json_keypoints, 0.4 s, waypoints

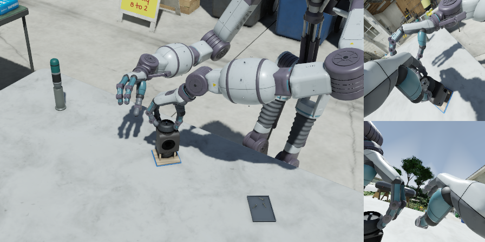R 758 -163 212, 61 58 -54, 59 13 80, 84, tips 21 6 153, 34 110 155, 9 110 154. L 671 -61 160, 2 -2 -100, -51 86 -2, 51, tips 22 -22 153, 34 -93 154, 8 -93 155. Base. Camera 1482 913 1112, -54 -59 -60, -76 64 5
{"right": {"points": [685.0, -232.9, 276.8, 727.0, -169.4, 170.4, 788.3, -156.1, 253.5], "thumb": [21.2, 5.5, 153.3], "index": [33.7, 110.1, 154.6], "middle": [9.2, 110.0, 154.4]}, "left": {"points": [669.2, -58.8, 279.6, 653.1, -30.6, 158.8, 689.2, -91.5, 160.5], "thumb": [21.9, -21.5, 153.2], "index": [33.9, -92.7, 154.4], "middle": [8.0, -92.9, 154.6]}, "base": [0.0, 0.0, 0.000]}

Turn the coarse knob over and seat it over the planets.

{"right": {"points": [685.1, -233.1, 277.1, 727.0, -169.6, 170.6, 788.6, -156.3, 254.2], "thumb": [21.3, 5.3, 153.2], "index": [33.7, 110.3, 154.6], "middle": [9.1, 110.7, 154.4]}, "left": {"points": [673.1, -58.1, 278.8, 658.6, -37.1, 158.2, 687.9, -85.5, 159.5], "thumb": [22.0, -26.9, 152.3], "index": [33.6, -91.8, 154.0], "middle": [8.3, -92.8, 154.0]}, "base": [0.3, -0.3, 0.000]}
